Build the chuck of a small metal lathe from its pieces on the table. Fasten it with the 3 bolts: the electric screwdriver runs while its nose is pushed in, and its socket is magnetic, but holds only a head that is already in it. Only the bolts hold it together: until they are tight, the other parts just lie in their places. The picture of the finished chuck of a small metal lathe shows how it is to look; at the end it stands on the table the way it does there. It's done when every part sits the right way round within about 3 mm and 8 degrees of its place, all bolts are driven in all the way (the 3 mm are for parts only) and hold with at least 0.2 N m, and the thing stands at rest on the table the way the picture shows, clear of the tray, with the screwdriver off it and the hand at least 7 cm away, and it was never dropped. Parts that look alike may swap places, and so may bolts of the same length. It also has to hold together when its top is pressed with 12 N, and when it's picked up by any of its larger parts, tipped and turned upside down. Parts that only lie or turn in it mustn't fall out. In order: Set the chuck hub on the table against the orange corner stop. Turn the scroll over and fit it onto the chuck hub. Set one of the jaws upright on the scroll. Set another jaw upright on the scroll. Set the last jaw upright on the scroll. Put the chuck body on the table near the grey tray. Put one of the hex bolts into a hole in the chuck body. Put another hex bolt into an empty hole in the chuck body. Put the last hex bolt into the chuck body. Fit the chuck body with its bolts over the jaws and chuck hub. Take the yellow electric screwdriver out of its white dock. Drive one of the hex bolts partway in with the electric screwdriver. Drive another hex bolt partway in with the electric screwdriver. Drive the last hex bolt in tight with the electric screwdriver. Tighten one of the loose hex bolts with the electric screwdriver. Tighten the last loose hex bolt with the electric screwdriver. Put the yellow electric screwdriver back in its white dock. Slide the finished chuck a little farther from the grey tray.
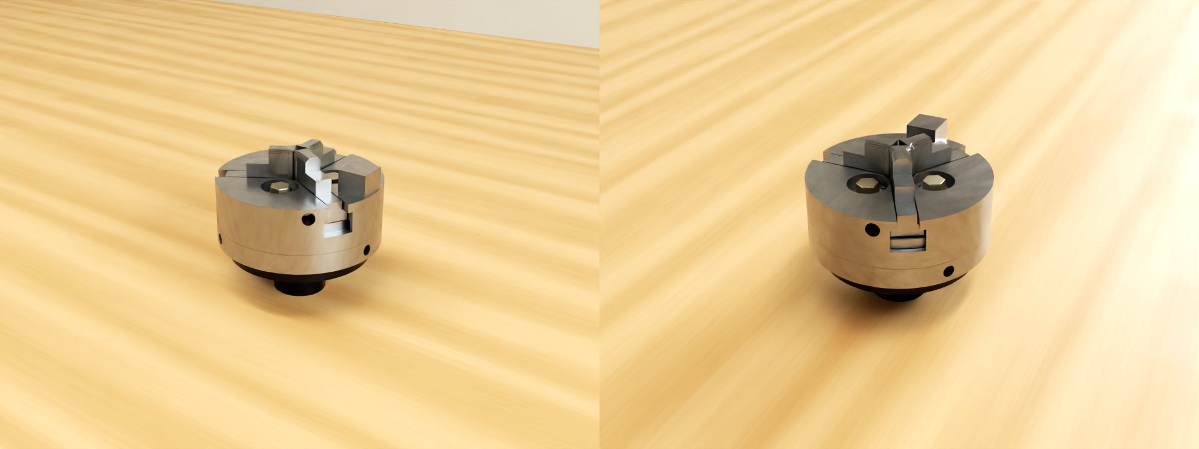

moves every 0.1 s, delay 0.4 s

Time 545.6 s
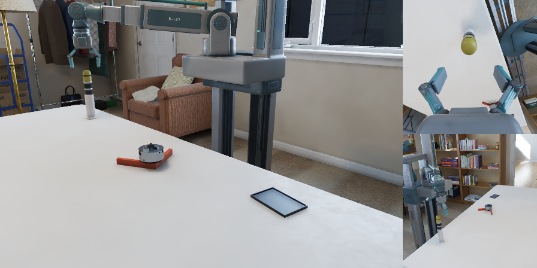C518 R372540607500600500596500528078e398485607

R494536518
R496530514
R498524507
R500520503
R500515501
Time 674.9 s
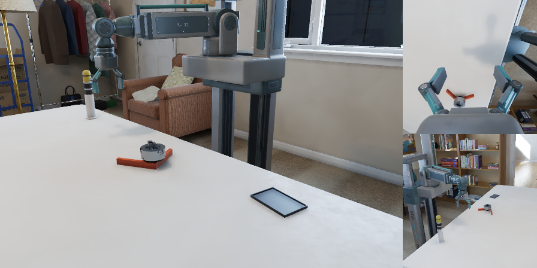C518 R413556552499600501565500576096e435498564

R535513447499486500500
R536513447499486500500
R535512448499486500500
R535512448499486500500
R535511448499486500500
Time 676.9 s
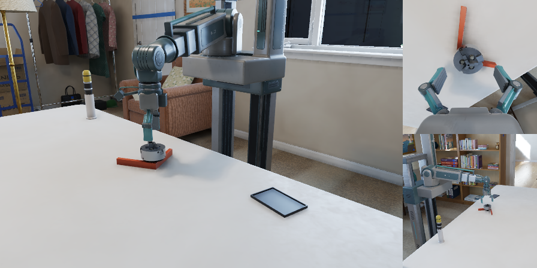C518 R461575482499600499506501600096e471513505

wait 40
R500500500500500500496
R500504500
R500509499
R500516498500500500506
R500520498
R500522499
R500521499
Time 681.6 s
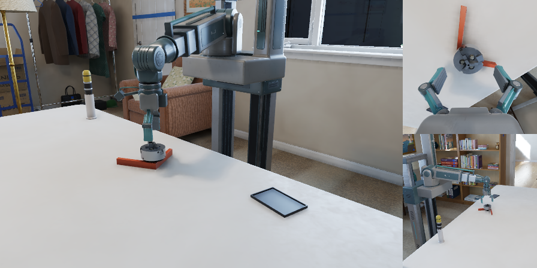C518 R461576482499600499507501600092e471514505

R501519499
R501516499
R501511499
R500507500
hold
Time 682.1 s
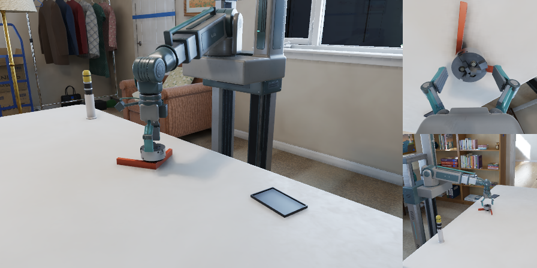C518 R461584481499600499507501600092e471521504

R500501500500500500472
hold
hold
hold
hold
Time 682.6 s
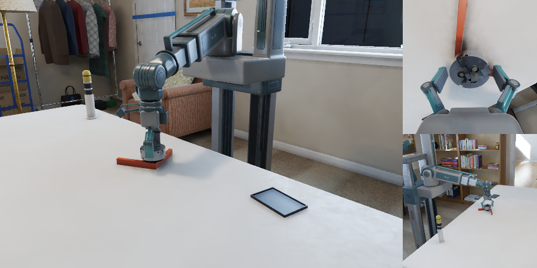C518 R461587481499600499507501600092e471524504

hold
hold
hold
hold
hold
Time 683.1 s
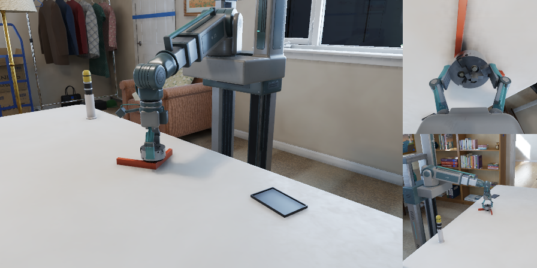C518 R461587481499600499507501600075e471524504

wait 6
R500498500
R500495500
R499491500
R499488501
R496487504
R493489509
R488493515
R485495519
R485498520
R487500517
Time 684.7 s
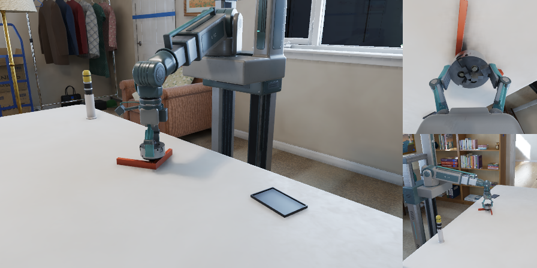C518 R460585482499600499507501600075e470522505

R492502512
R496504507
R499503503
hold
hold
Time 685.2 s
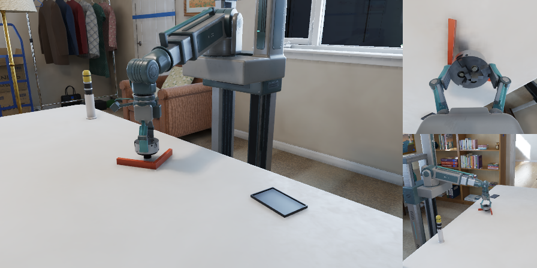C518 R455585489499600499507501600075e466522511

hold
hold
hold
hold
hold
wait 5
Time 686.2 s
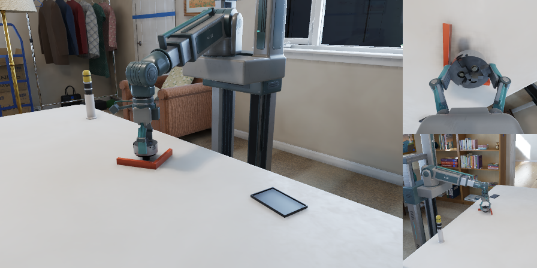C518 R454587490499600499507501600075e466523512

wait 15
R500497500
R500498500
R500500500
R500500500
R500500500
R500500500
hold
hold
hold
hold
hold
hold
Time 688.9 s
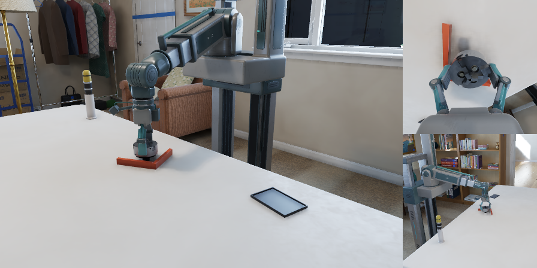C518 R454588490499600499507501600075e466524511

hold
hold
R500501500500500500517
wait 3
R500499500
R500496500
R500491500500500500504
R500485500
R500480500
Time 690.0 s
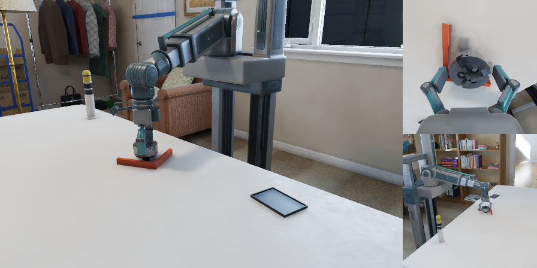C518 R454588490499600499507501600093e466524511

R501473500
R501465500
R502456499
R502451499
R501452500
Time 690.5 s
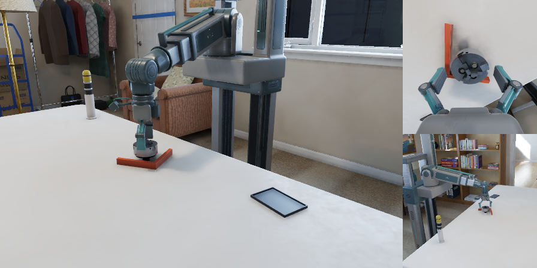C518 R454583490499600499507501600096e466519512

R500457501
R499468501
R499478501
R499489500
R499495500
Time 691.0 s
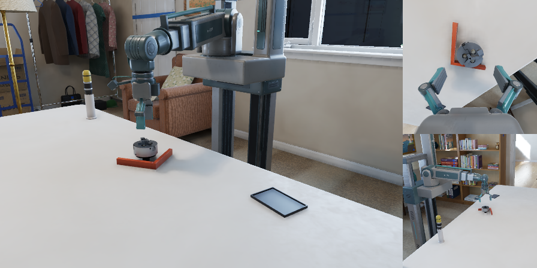C518 R455562490499600499507501600096e466503512

hold
hold
hold
hold
hold
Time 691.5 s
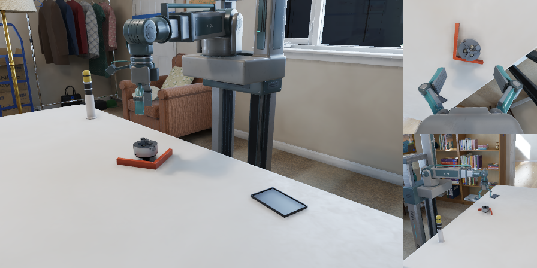C518 R454557490499600499507501600096e466499512

hold
hold
hold
hold
hold
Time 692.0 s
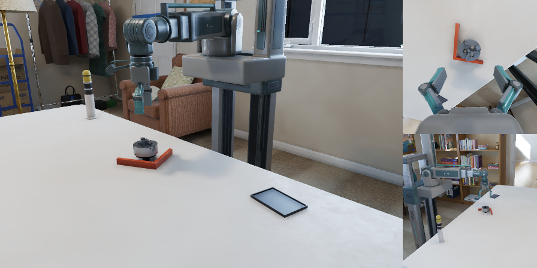C518 R454557490499600499507501600096e466499512

hold
hold
hold
hold
hold
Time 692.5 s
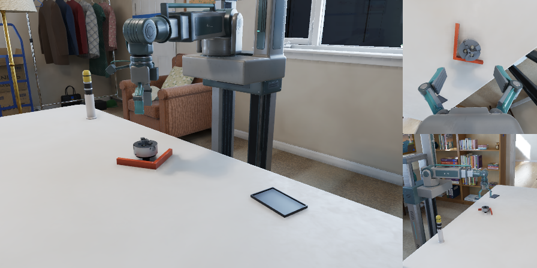C518 R454557490499600499507501600096e466499512

done
